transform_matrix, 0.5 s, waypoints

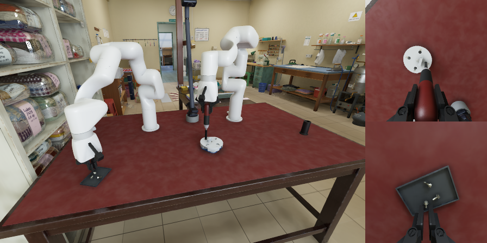R 491 -603 52, 0 0 -100, 68 -74 0, 9. L 376 -23 228, 0 1 -100, -60 -80 0, 31. Camera 1170 -324 527, -89 19 -41, 21 98 -2
right matrix: 0.736 0.677 0.000 0.491 0.677 -0.736 -0.001 -0.603 -0.001 0.000 -1.000 0.052; gripper: 0.009
left matrix: 0.798 -0.603 -0.005 0.376 -0.603 -0.798 0.007 -0.023 -0.008 -0.003 -1.000 0.228; gripper: 0.031

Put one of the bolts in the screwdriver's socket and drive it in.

right matrix: 0.736 0.677 -0.001 0.491 0.677 -0.736 -0.001 -0.603 -0.001 0.000 -1.000 0.052
left matrix: 0.798 -0.602 -0.002 0.376 -0.602 -0.798 -0.001 -0.022 -0.001 0.002 -1.000 0.225; gripper: 0.000
